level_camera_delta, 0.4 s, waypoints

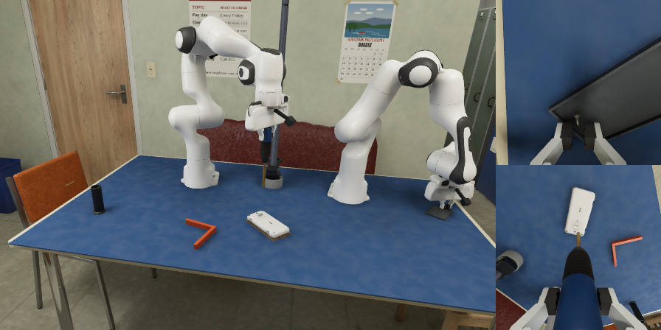R 73 318 1112, 0 100 -1, -64 -1 -77, 37. L 871 657 1257, 0 100 0, -99 0 -12, 11. Camera 681, 1 36 93, 100 -2 0

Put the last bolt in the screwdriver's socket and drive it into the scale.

R500499500500500500490 L500504496500510500500
